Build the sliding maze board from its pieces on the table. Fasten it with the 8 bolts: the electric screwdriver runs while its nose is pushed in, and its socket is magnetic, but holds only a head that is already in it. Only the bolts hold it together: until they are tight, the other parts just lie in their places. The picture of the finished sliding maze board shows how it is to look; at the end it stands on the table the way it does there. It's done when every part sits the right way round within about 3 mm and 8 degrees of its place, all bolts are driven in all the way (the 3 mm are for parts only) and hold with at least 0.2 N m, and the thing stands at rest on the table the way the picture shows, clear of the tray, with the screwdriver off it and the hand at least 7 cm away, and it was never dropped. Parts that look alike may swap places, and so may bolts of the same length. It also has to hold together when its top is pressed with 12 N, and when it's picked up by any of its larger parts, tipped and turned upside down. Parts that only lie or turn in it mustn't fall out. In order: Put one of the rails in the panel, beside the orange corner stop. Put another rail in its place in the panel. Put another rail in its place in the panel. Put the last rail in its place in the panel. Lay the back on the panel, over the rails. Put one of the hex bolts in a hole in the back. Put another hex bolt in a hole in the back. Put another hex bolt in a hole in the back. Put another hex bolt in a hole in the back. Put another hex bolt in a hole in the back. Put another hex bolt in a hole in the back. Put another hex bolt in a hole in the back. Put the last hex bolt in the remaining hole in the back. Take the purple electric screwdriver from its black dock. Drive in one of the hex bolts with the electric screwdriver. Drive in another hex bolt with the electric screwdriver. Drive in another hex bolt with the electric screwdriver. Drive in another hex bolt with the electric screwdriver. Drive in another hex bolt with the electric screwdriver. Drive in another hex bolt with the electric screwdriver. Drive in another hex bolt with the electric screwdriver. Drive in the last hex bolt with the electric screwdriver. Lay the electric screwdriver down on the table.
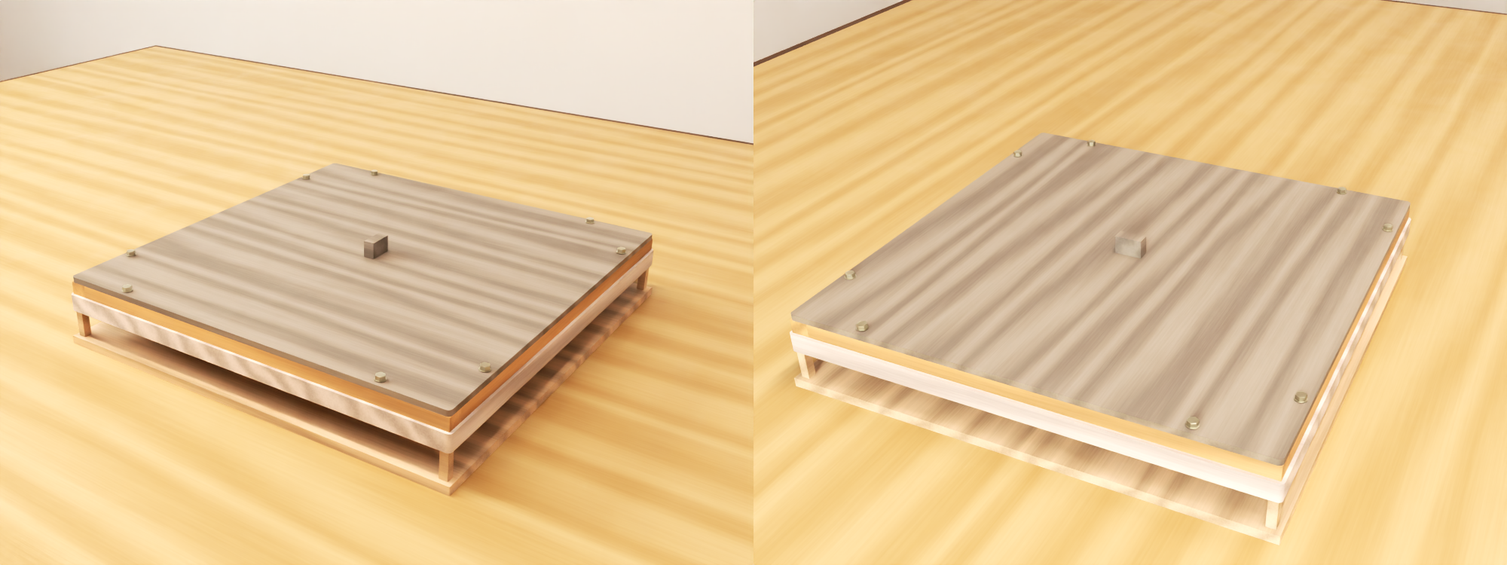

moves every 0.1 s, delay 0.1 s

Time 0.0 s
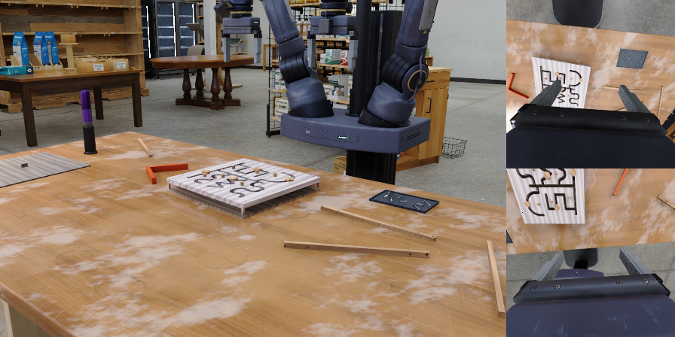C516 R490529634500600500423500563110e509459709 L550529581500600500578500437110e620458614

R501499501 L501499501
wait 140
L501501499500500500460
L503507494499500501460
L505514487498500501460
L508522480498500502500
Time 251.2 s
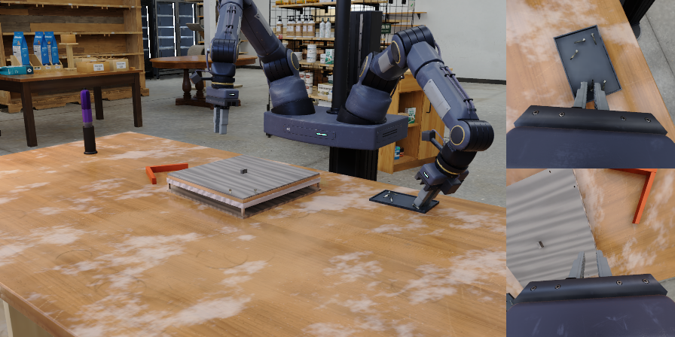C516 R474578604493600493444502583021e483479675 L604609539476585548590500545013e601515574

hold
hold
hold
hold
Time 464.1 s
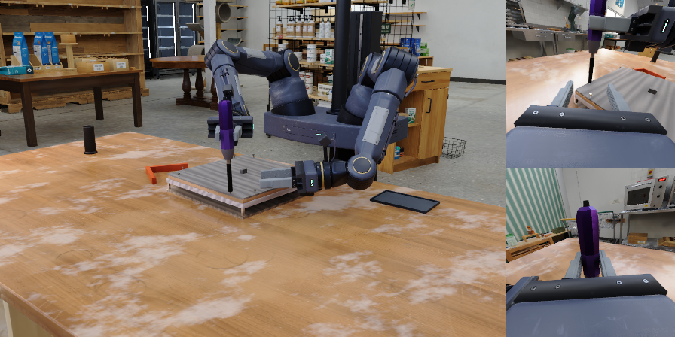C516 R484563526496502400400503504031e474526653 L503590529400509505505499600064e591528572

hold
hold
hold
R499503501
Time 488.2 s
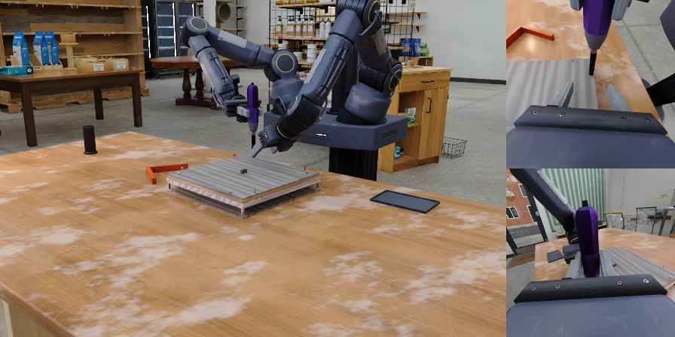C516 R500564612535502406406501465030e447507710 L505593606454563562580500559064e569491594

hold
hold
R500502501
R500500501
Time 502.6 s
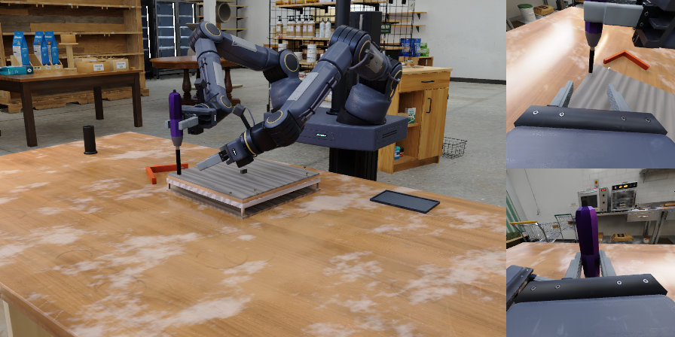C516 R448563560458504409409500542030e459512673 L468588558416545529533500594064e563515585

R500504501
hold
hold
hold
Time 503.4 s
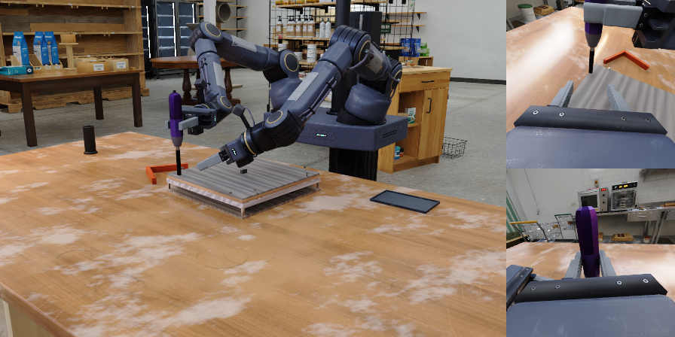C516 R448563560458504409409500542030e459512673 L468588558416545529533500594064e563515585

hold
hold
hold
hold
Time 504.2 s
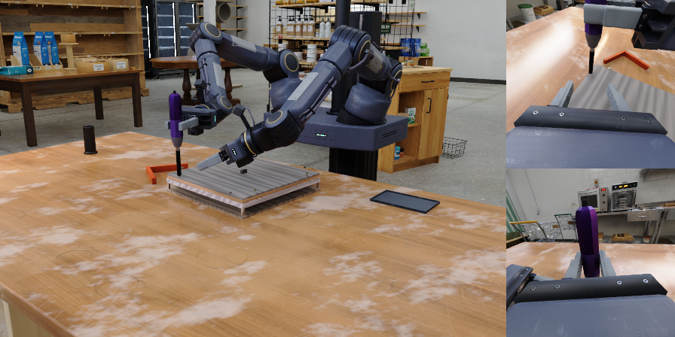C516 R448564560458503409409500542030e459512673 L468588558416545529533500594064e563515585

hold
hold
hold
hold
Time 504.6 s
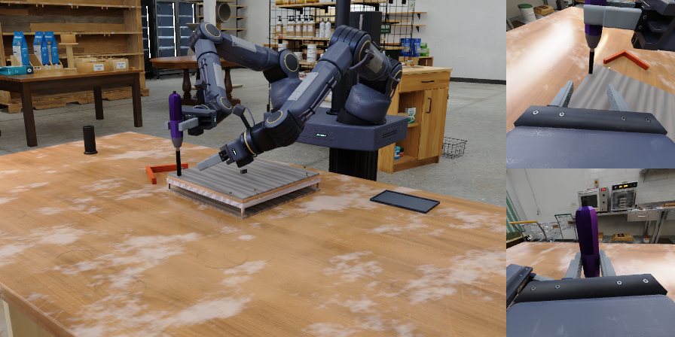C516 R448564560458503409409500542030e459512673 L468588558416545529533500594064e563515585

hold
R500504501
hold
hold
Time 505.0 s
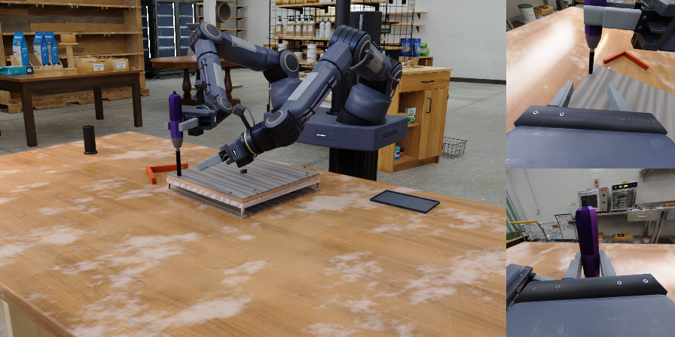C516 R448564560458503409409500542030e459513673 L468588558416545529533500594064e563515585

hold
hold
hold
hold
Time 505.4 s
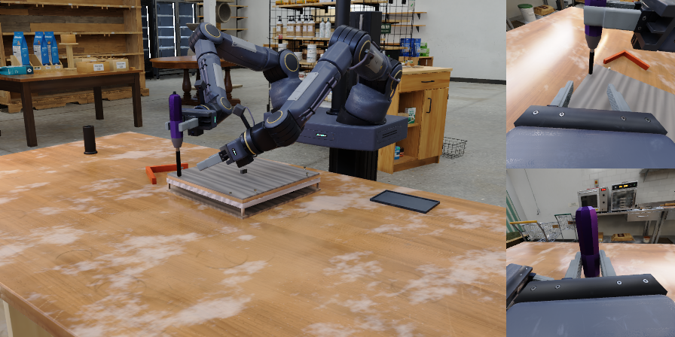C516 R448564560458503409409500542030e459513673 L468588558416545529533500594064e563515585

R500504501
hold
hold
hold
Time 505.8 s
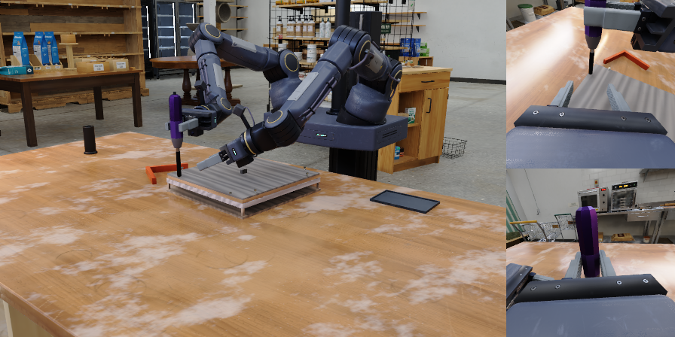C516 R448564560458503409409500542030e459513673 L468588558416545529533500594064e563515585

hold
hold
R500504501
hold
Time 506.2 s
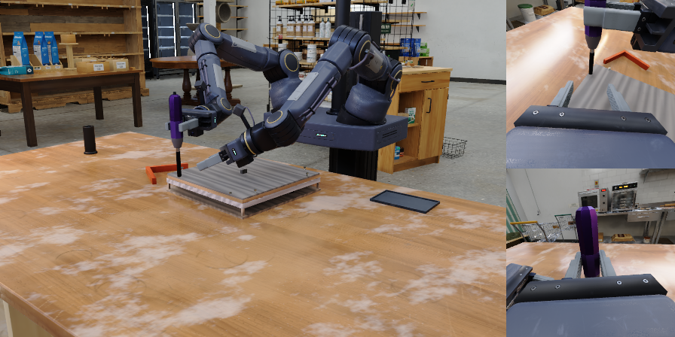C516 R448565560459503409409500541030e459513673 L467588558416545529533500594064e563515585

hold
R500504502501501501500
hold
hold
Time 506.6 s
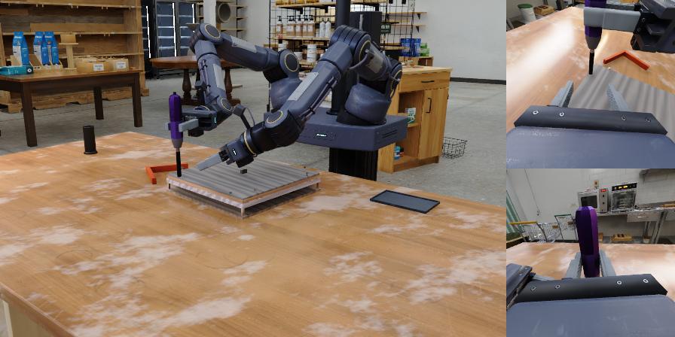C516 R448565560458503409409500542030e459513673 L468588558416545529533500594064e563515585

hold
R500505501
hold
hold
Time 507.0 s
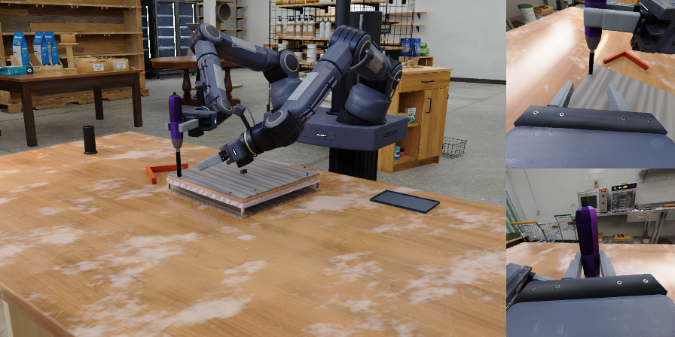C516 R448565560458503409409500542030e459513673 L468588558416545529533500594064e563515585

hold
hold
hold
hold
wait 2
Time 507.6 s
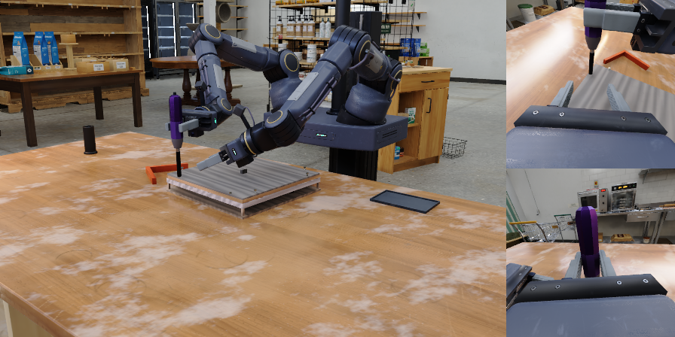C516 R448565560458503409409500542030e459513673 L468588558416545529533500594064e563515585

hold
hold
Re547463465
hold
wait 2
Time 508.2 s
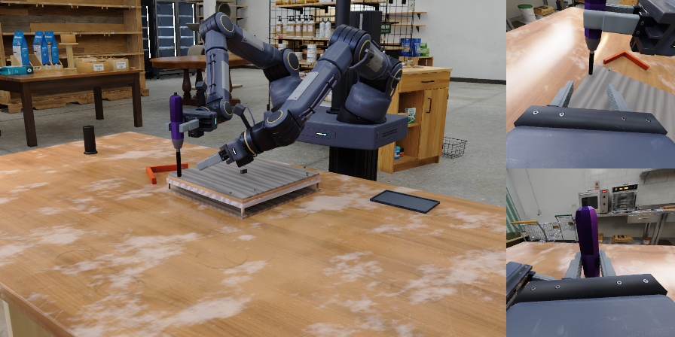C516 R448565560458502409409499542030e471503664 L468588558416545529533500594064e562515584

hold
hold
hold
hold
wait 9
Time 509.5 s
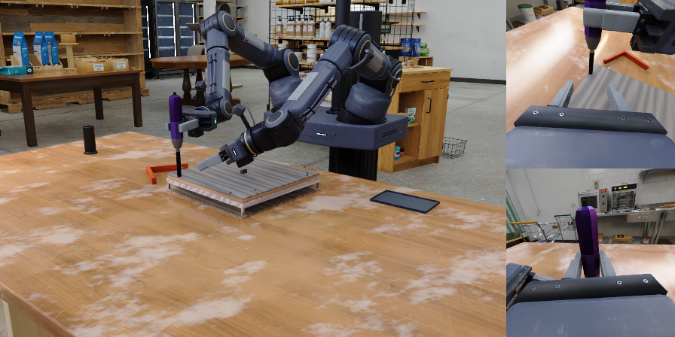C516 R448565560458502409409500542030e471503664 L468588558416545529533500594064e562514584

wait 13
R500501502 L503499499500499500500
R500492502 L510499493500498500500
R503484498 L519499486500497500500
R513480489 L528500481500495499500
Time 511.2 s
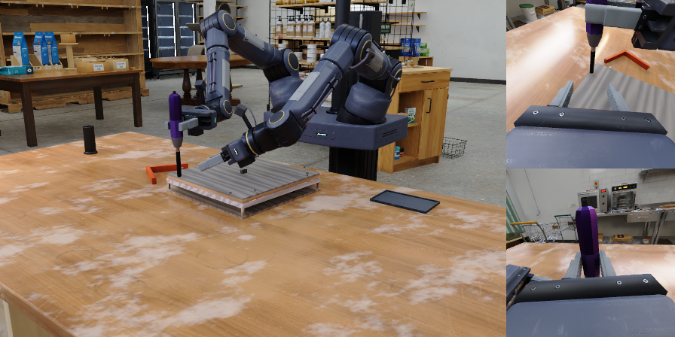C516 R448563560458503409409500542030e472501665 L470588555415546528531499595064e565513583

R525482479 L535500476500493499500e518493494
R534490470 L540501470500491500500
R539494464 L542500467500489500500
R540497464 L539500468500490500500
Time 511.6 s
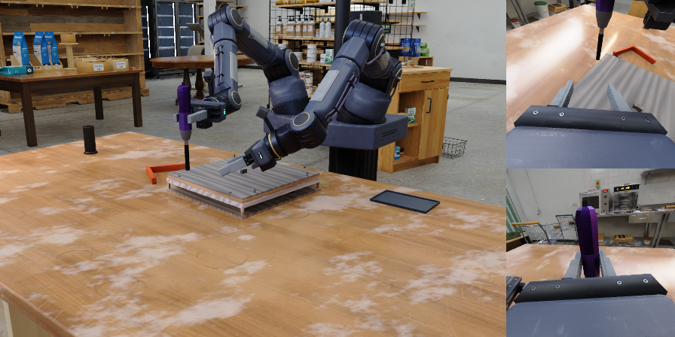C516 R459557549458504409409499542030e481501657 L486589544413546517519499598064e576510580

R539497465 L535500472500492500500
R535499468 L529500477500493501500
R530500472 L524499482500495501500
R525501477 L518499487499497500500
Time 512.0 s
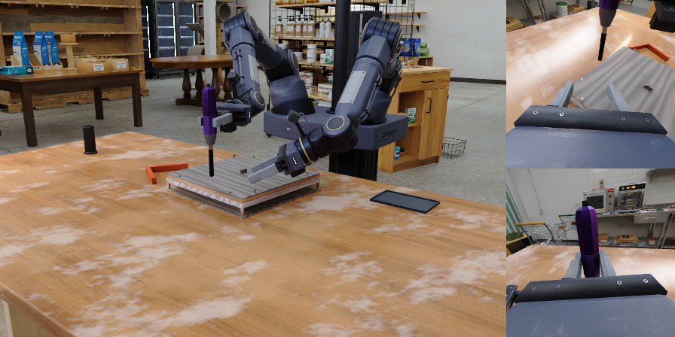C516 R475557534458504409409499542030e493507648 L500589532411545507507499600064e584510578

R521501482 L513499491499498500500
R513504489 L506499497
R508506494 L501499500
R503503498499500500500
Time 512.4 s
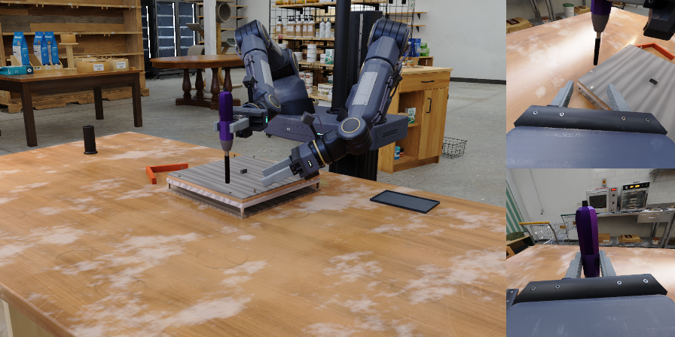C516 R483559526458504409409499542030e499513643 L505589528411545504505500600064e586510577

R500499501
hold
hold
hold
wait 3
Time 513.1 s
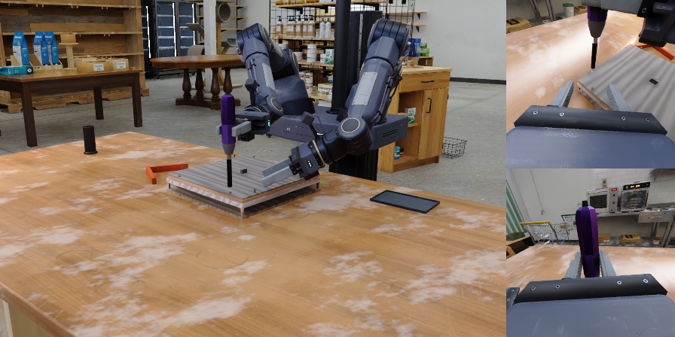C516 R483560526458503409409499542030e499513643 L505589528411545504505500600064e586510577

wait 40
R500499502
R501502501
R501505500
R501505500
R501504501
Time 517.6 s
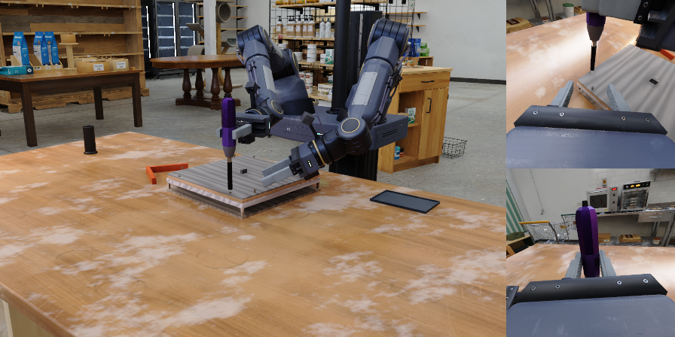C516 R484562525458503409409499542030e500515642 L505589528411545504505500600064e586510577

R501502501
R500501501
hold
hold
hold
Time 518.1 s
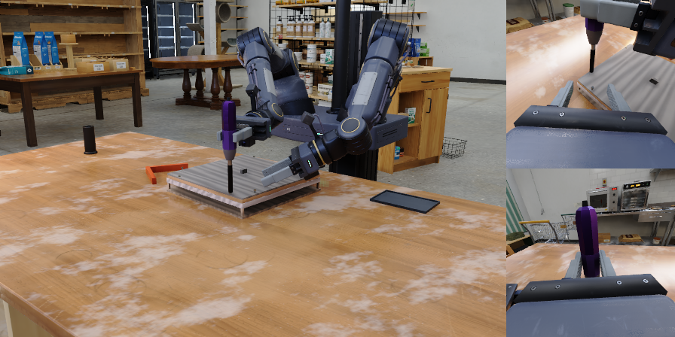C516 R484563525458503409409499542030e500516642 L505589528411545504505500600064e586510577

hold
hold
hold
hold
hold
hold
hold
hold
hold
hold
hold
hold
hold
hold
hold
hold
hold
R500499502
R500498502
hold
R500499502
hold
R500500502
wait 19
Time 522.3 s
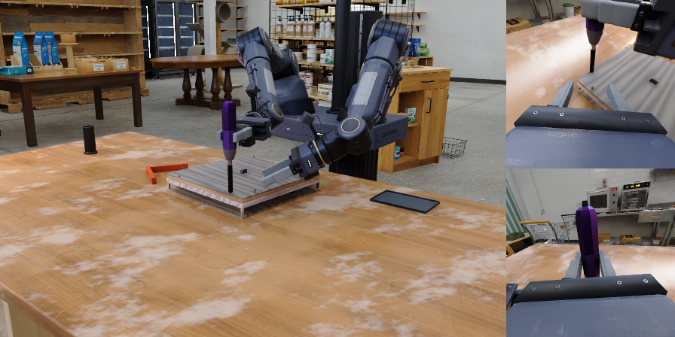C516 R484563525458503409409499542030e500516642 L505589528411545504505500600064e586510577

hold
hold
R500501502
R500503502
hold
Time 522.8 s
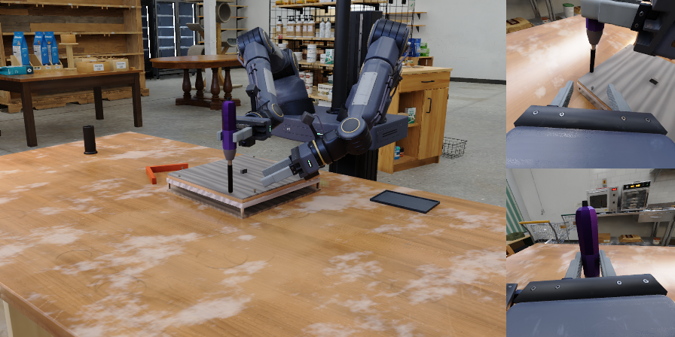C516 R484564525458503409409499542030e500516642 L505589528411545504505500600064e586510577

R500502502
hold
R499502503
R499502502
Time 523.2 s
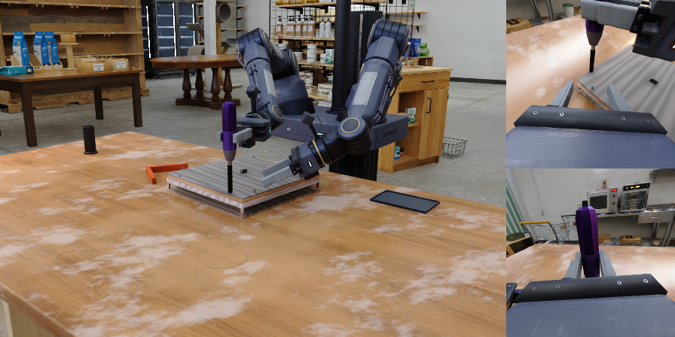C516 R484564525458502409409499542030e500517642 L505589528411545504505500600064e586510577

R499502501
hold
R501501501
R501501502
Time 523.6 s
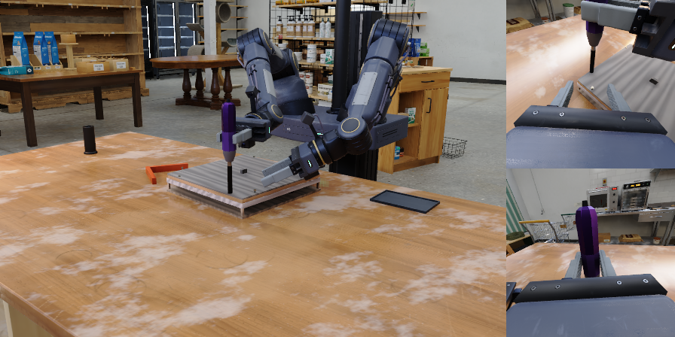C516 R484564525458503409409499542030e500517642 L505589528411545504505500600064e586510577

R501501502
R500501502500500499500
hold
R500502502
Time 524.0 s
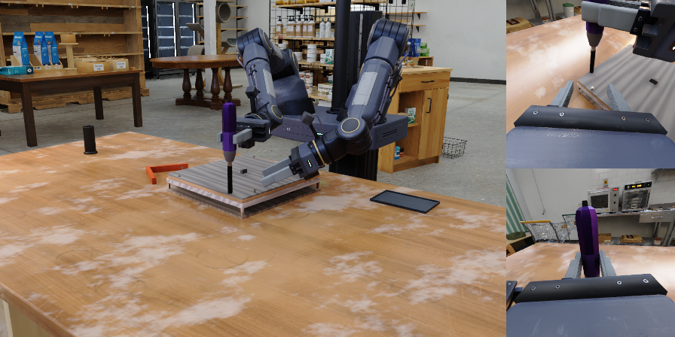C516 R484564525458502409409499542030e500517642 L505589528411545504505500600064e586510577

hold
hold
hold
hold
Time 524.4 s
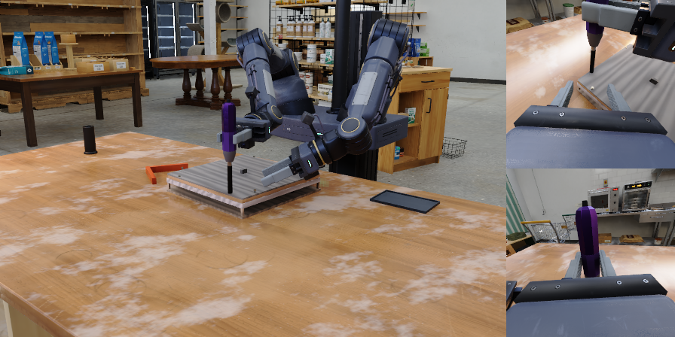C516 R484564525458502409409500542030e500517642 L505589528411545504505500600064e586510577

hold
hold
hold
hold
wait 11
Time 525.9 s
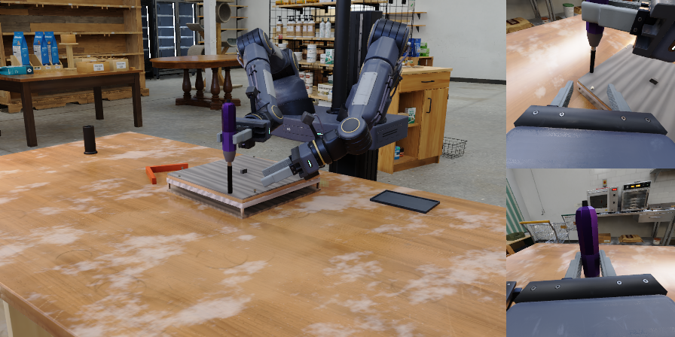C516 R484564525458502409409499542030e500517642 L505589528411545504505500600064e586510577

hold
hold
hold
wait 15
R500494502 L506496503500499501500
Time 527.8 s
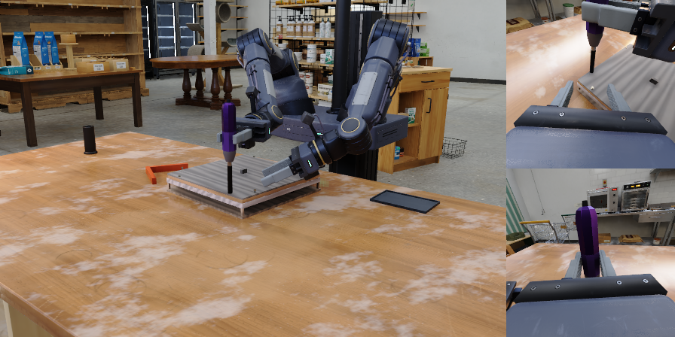C516 R484564525458502409409499542030e500517642 L505589528411545504505500600064e586510577

R500484502 L514493504500497503500
R510478502500496500500 L520492504500496505500
R523473502499490500500 L522491504500496506500
R530483502499488500500 L518493504500497505500e514497500
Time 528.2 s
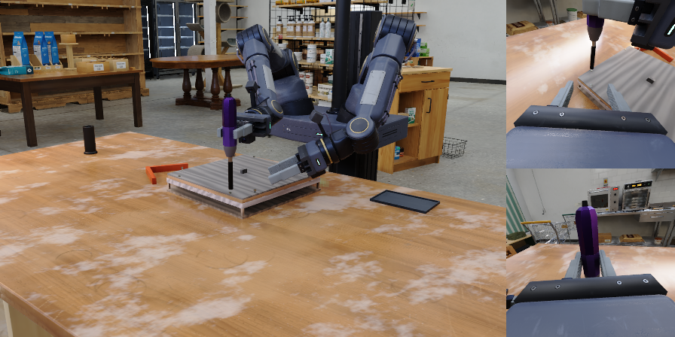C516 R487559526463503407407499537030e499510644 L511587529409540500500500600064e594507577

R530493501499488500500 L513494503500498504500
R523500501499491500500 L507496502
R513505502499495500500 L503498502
R506505502
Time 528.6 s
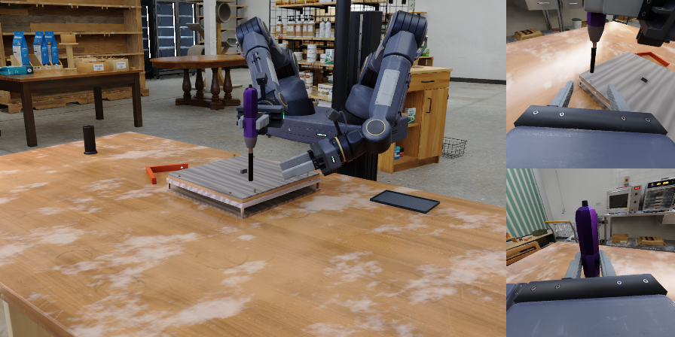C516 R498557526477503403403500523030e499509645 L516585530407536498498500600064e597505578

hold
hold
hold
hold
hold
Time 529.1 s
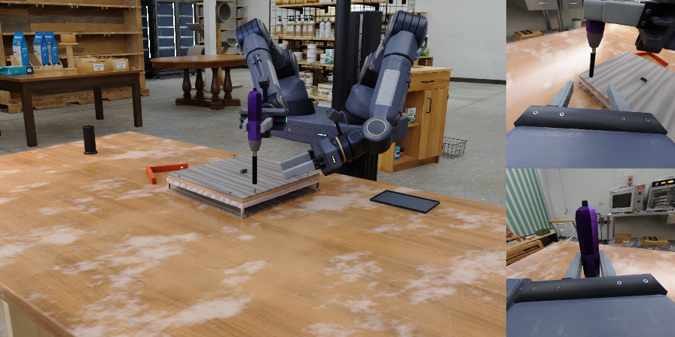C516 R499558526478502403402500522030e499510645 L516585530407536498498499600064e597506578

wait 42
R500501502
R500504501
R501506501
R501505502
R500504502
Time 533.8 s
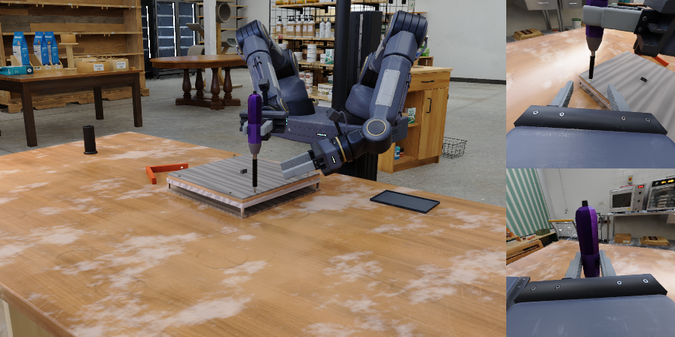C516 R500561526478502403402500522030e499512644 L516585530407536498498499600064e597506578

R500502501
R500500501
hold
hold
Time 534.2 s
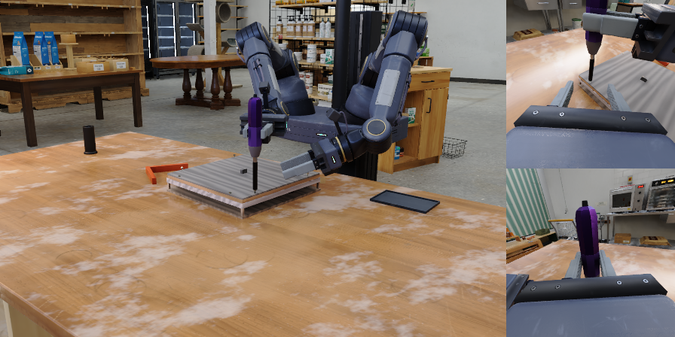C516 R500562526478502403403500522030e499512644 L516585530407536498498499600064e597506578

hold
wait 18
R500500502
R500502502
R501504502
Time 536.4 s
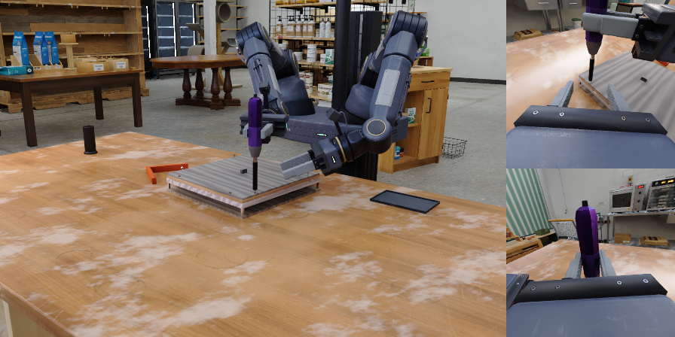C516 R500562526478502403402500522030e499513644 L516585530407536498498499600064e597506578

hold
hold
R500503502
R500503503
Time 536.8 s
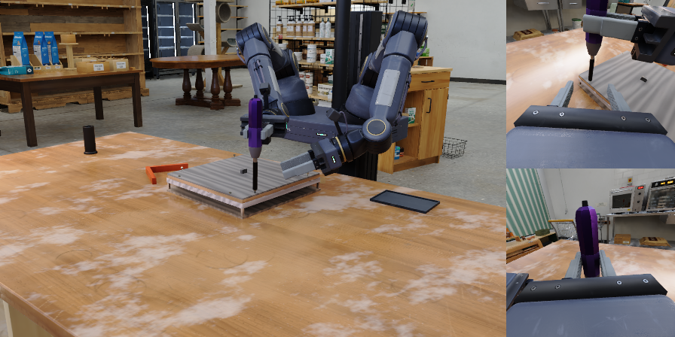C516 R500562526478501403403499522030e499513643 L516585530407536498498499600064e597506577

hold
R499502501
R498503500
R500503501
